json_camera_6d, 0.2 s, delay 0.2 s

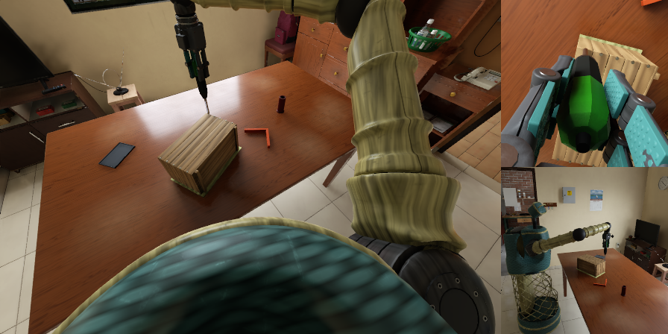R -198 -363 667, -1 59 81, 85 42 -30, 31. Base. Head -17 54. Camera 675, 0 -59 -81
{"arm": {"position": [-0.198, -0.363, 0.667], "rotation": [0.522, -0.687, 0.506, 0.853, 0.425, -0.303], "gripper": 0.031}, "base": [0.000, 0.000, 0.000], "head": [-0.288, 0.942]}

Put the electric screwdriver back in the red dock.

{"arm": {"position": [-0.198, -0.357, 0.673], "rotation": [0.522, -0.687, 0.506, 0.853, 0.424, -0.303], "gripper": 0.022}, "base": [0.000, 0.000, 0.000], "head": [-0.288, 0.942]}
